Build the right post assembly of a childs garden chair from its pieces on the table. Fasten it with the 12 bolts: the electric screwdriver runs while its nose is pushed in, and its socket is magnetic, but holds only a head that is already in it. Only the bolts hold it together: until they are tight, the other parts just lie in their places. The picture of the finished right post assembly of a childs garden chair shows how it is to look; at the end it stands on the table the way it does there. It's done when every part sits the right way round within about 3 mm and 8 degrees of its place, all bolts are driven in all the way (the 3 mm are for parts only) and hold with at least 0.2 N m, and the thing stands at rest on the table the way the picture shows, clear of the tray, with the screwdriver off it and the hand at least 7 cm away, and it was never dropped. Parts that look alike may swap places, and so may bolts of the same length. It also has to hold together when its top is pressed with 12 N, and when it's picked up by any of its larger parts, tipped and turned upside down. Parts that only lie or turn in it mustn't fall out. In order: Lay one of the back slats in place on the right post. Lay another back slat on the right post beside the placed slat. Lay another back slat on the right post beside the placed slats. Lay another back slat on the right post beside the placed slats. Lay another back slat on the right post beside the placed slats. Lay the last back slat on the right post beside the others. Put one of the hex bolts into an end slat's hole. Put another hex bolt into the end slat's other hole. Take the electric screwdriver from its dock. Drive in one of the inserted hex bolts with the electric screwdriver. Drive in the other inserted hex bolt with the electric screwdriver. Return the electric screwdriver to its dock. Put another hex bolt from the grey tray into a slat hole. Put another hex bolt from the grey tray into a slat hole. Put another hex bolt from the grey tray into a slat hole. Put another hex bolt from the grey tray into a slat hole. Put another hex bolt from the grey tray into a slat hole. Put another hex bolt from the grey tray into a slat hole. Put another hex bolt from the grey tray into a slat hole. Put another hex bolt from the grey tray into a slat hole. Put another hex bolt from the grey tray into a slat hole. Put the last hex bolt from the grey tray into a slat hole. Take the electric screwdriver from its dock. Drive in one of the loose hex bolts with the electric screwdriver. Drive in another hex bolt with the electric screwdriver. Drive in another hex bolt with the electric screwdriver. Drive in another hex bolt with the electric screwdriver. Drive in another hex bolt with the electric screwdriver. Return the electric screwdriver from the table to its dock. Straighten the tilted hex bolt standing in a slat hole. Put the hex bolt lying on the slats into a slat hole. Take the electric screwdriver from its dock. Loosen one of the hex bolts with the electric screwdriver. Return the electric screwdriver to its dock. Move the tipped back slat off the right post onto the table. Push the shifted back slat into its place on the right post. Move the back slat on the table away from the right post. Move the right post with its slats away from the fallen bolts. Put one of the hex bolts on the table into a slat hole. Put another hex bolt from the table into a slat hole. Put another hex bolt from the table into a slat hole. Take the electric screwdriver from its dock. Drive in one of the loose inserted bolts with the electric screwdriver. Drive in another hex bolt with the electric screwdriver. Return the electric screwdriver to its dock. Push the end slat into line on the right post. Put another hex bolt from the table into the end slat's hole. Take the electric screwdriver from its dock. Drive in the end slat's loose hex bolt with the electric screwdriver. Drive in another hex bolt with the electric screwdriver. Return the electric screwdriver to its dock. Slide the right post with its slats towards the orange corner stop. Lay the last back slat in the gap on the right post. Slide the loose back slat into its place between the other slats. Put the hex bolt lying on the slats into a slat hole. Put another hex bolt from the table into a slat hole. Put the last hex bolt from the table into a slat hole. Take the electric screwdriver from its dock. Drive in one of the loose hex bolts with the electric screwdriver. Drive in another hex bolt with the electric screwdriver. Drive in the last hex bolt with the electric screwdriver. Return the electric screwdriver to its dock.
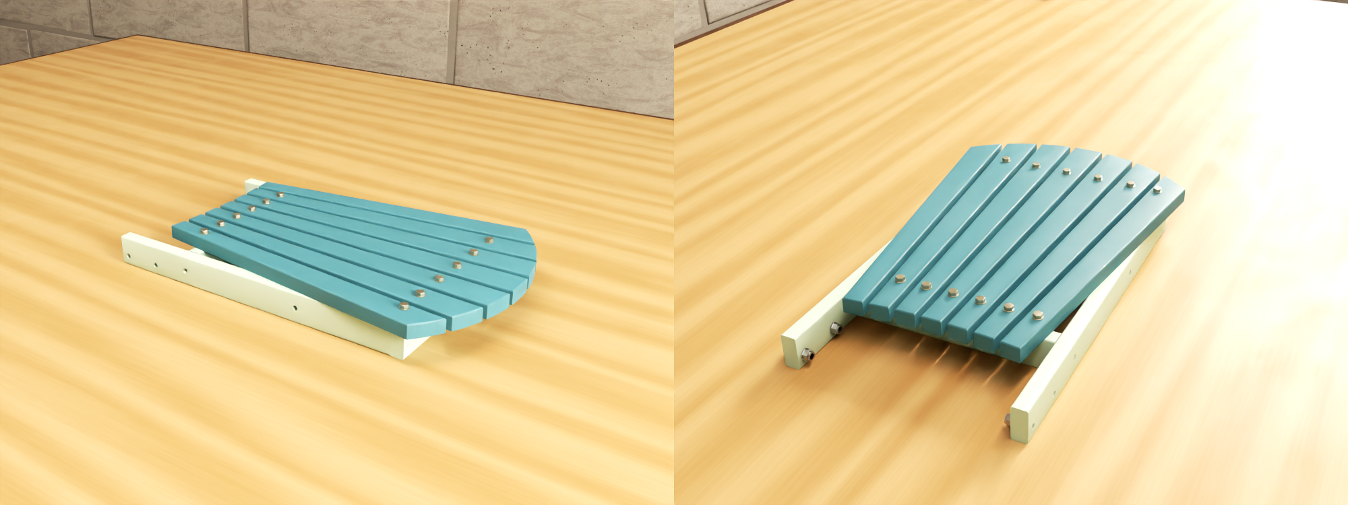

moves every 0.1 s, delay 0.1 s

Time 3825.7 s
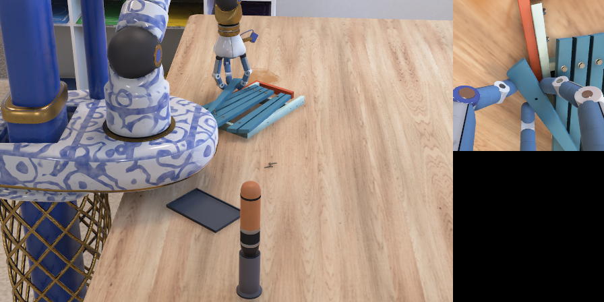C529 R503716739503600499518499402029t500477646i521512646m482510645e472599687

hold
hold
hold
hold
hold
